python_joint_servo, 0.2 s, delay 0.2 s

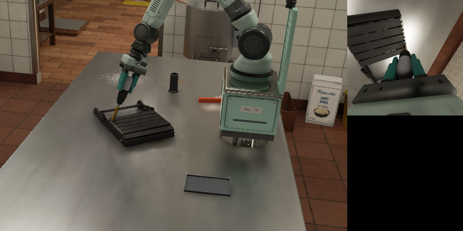R joints 10 35 15 122 31 7 26, 470 41 172, 30 22 -93, 75 54 37, 34. Camera 143 1740 874, 7 -90 -42, -99 -11 6
arm.servo_j([0.167, 0.618, 0.268, 2.122, 0.538, 0.116, 0.450])
arm.gripper.move(0.034)

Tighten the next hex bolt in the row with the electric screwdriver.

arm.servo_j([-0.299, 0.681, -0.224, 1.818, 0.368, 0.579, 0.783])
arm.gripper.move(0.000)
